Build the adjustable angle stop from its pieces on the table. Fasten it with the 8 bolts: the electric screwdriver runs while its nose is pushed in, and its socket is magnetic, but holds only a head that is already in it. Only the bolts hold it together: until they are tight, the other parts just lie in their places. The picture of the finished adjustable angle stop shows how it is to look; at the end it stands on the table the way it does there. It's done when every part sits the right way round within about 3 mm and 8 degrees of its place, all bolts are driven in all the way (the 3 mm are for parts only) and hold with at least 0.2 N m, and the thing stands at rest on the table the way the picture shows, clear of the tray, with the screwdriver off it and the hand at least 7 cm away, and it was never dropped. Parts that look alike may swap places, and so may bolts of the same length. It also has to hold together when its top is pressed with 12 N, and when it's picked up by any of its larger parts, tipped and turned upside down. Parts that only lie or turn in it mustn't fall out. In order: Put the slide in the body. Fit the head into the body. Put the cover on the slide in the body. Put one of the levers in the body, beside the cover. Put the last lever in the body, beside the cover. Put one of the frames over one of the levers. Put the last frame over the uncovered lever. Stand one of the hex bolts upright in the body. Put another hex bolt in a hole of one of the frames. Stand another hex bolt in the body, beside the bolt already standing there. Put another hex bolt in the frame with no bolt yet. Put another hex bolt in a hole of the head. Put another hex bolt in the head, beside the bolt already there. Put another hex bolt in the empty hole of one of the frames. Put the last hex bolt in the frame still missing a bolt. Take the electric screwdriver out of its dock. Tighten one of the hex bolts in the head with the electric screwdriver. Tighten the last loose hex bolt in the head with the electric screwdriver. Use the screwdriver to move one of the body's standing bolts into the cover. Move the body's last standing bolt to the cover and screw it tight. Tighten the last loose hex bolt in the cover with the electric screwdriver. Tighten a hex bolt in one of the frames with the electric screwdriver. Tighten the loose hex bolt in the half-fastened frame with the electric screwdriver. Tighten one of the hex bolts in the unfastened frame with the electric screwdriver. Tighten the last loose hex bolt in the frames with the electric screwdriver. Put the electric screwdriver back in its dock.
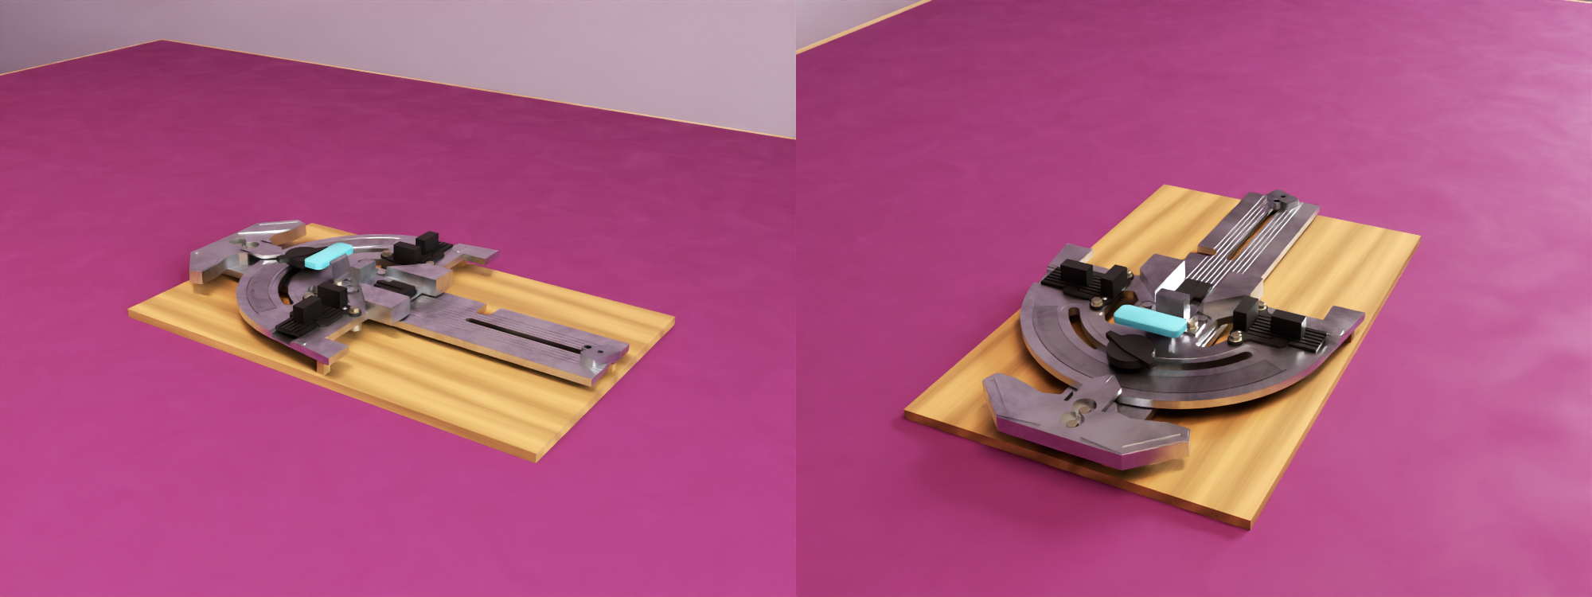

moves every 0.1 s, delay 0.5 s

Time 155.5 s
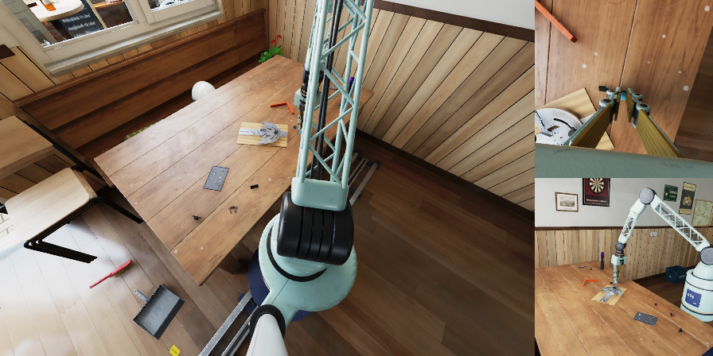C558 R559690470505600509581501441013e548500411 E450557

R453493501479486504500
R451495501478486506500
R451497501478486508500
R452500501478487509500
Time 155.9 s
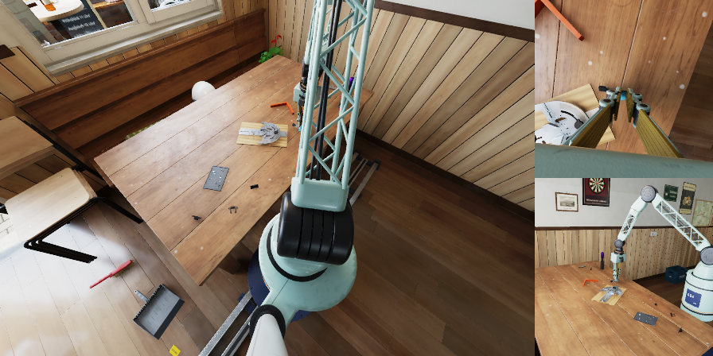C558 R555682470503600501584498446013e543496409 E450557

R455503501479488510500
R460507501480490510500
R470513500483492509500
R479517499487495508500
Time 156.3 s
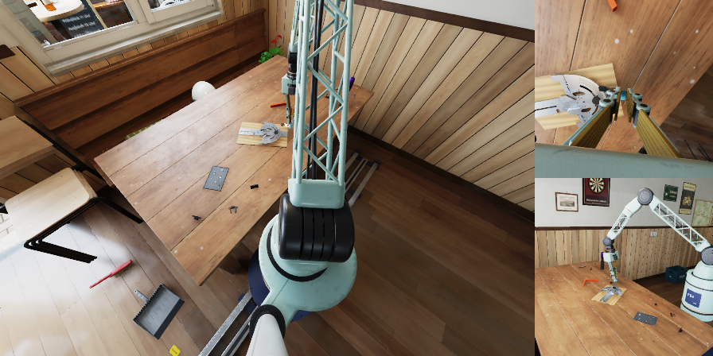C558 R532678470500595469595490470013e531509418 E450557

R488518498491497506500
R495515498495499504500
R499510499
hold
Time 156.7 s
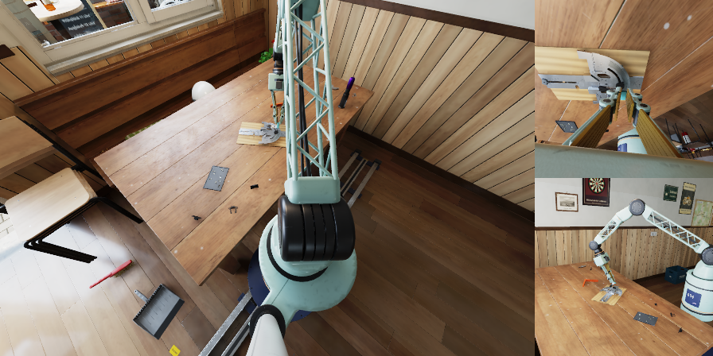C558 R517679470498584446599494487013e522531430 E450557

hold
hold
hold
hold
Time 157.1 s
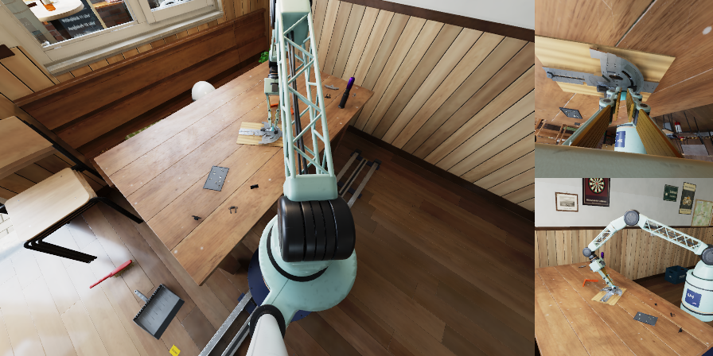C558 R512686469495577436600499491013e521543435 E450557

hold
hold
hold
hold
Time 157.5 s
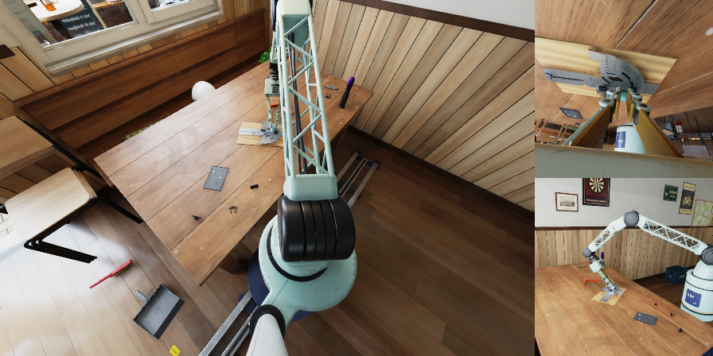C558 R512686470494577436600500491013e521543435 E450557

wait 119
R499503499
R498504499499501500500
R499503499
R500501500
hold
hold
hold
hold
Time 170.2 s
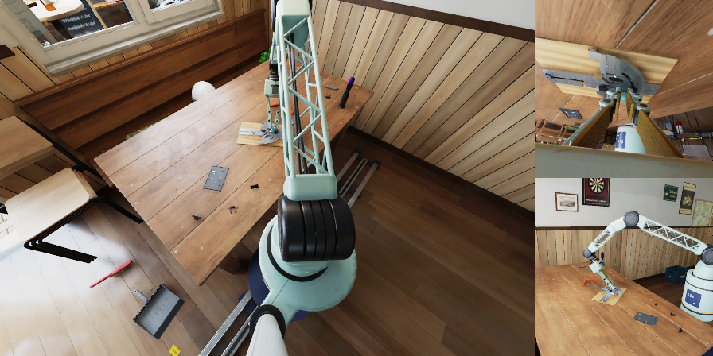C558 R512687469494577436600500490013e521544435 E450557

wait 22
R500502500
R500503500
R500504500
R500504500
R500504500
R500503500
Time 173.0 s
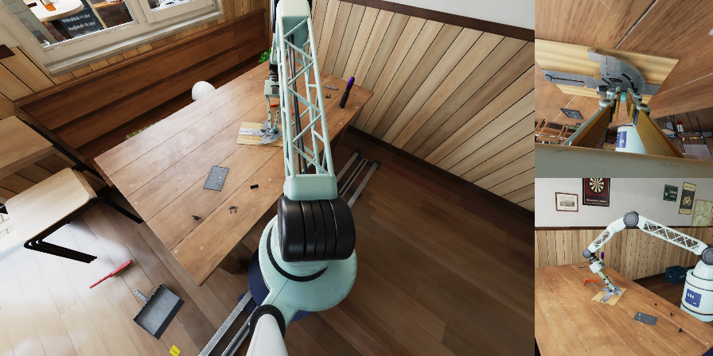C558 R512688469494576436600500490013e521544435 E450557

R500502500
hold
hold
hold
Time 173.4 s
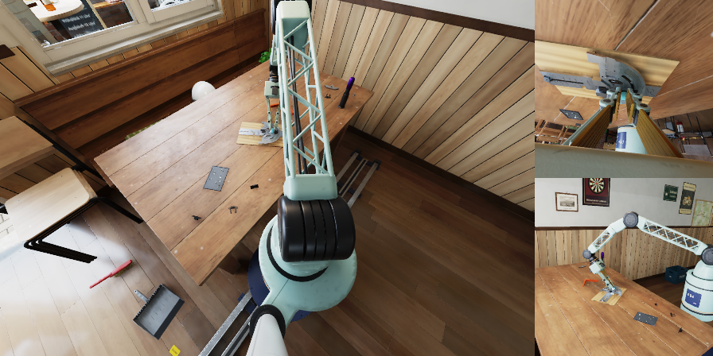C558 R512689469494576436600500490013e521546436 E450557

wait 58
R500501500500500500514
R500501500500500500507
hold
hold
hold
hold
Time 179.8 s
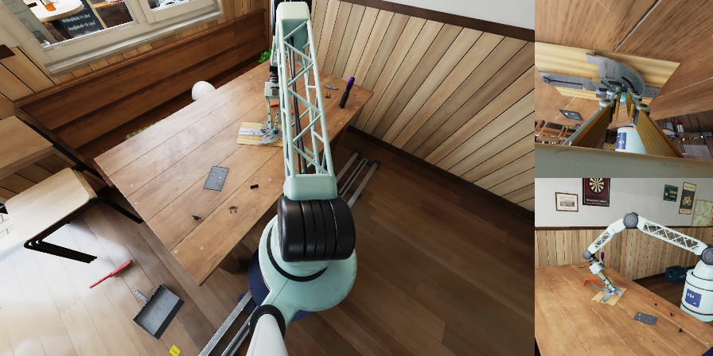C558 R512690469494576436600500490013e522546436 E450557

hold
hold
hold
hold
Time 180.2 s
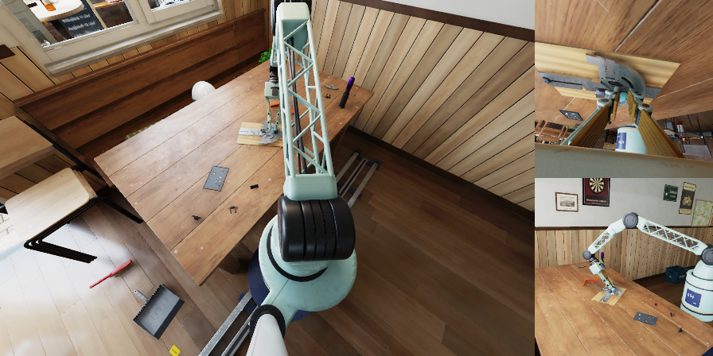C558 R512690469494576436600500490020e522546436 E450557

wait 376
R500499501
R500494503
R500488504502500499500
R500484503508500498500
R500482501515500498500
R500483500520500497500
R500485501522500497500
R500485501523499497500
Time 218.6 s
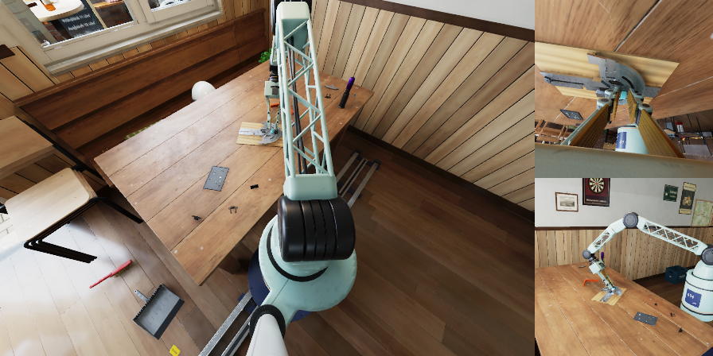C558 R512687470494577436600500490020e521544435 E450557

R500485501524499497500
R500485502525500498500
R500488502522500499500
R501491501516499499500
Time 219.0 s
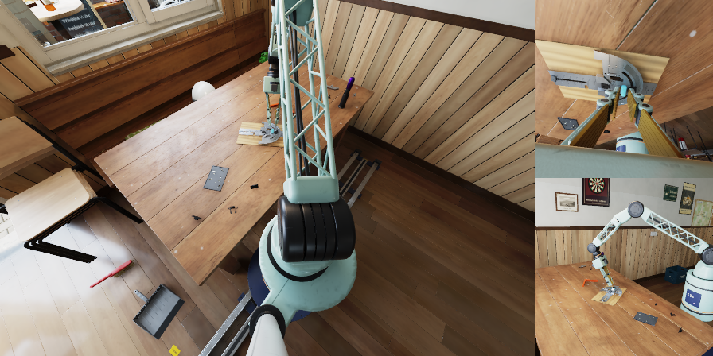C558 R512681471497591458599499490020e520519424 E450557

R500496500510499499500
hold
hold
hold
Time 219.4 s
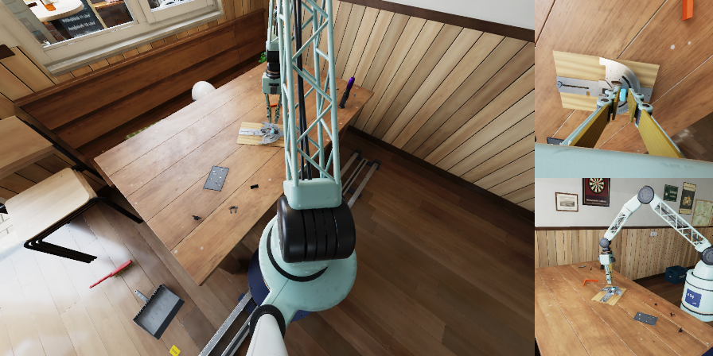C558 R512676471499600491599500490020e518496409 E450557

hold
hold
hold
hold
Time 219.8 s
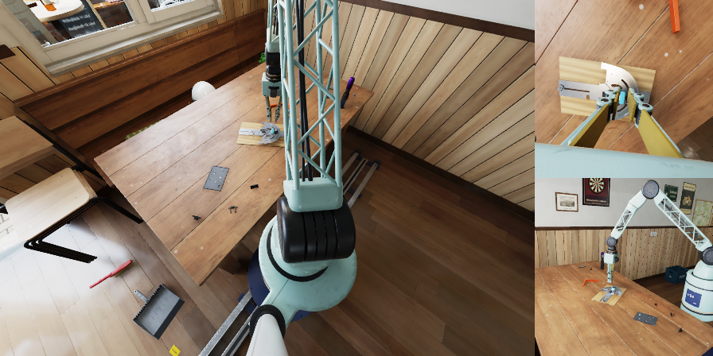C558 R512674471500600501600500491020e518491405 E450557

hold
B500499500
B500495500
B500489500
B500484500
B500479500
B499474501
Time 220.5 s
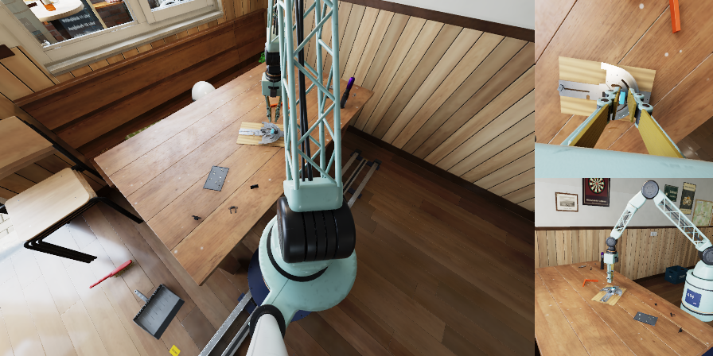C558 R512674471500600500600500491020e518492406 E450557

B499469501
B500464500
B500460500
B499456500
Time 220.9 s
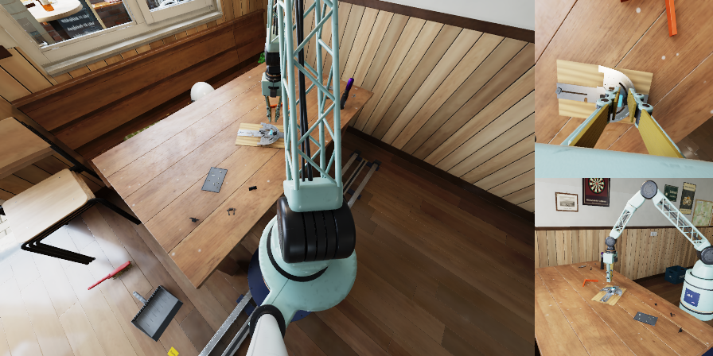C558 R512674471500600500600500490020e519492406 E450557

B499452501
B500448501
B499445501
B499442501
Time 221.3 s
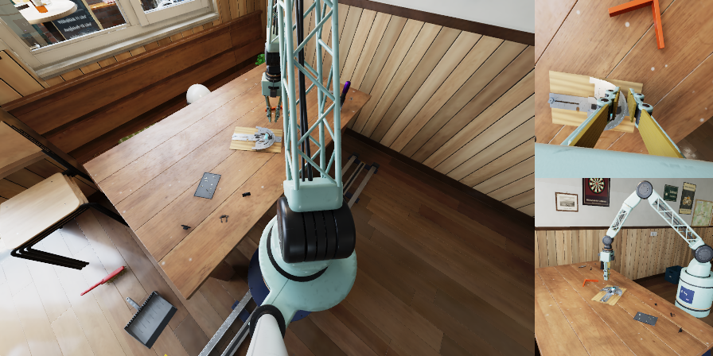C558 R512675471500600500600500490020e520492407 E450557

B499439500
B499437500
B499435501
B499433501
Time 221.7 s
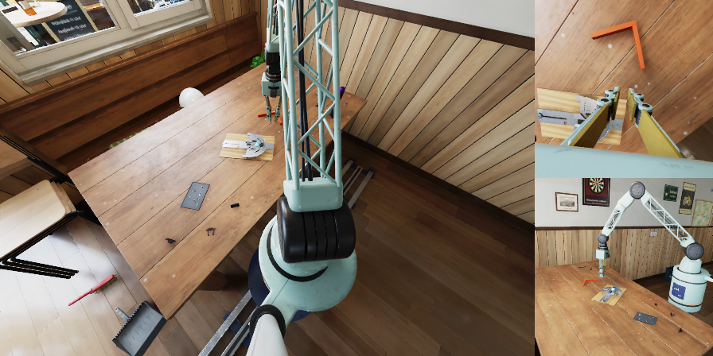C558 R512675471500600500600500490020e518492405 E450557

B499431501
B498430501
B499430501
B499430501
